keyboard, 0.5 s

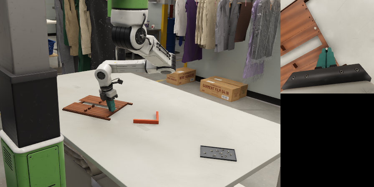R -142 613 1563, 18 97 19, 73 -1 -69, 6. Base. Camera 644, 1 32 95, 100 -3 0

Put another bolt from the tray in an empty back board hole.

> a1 f4 x6
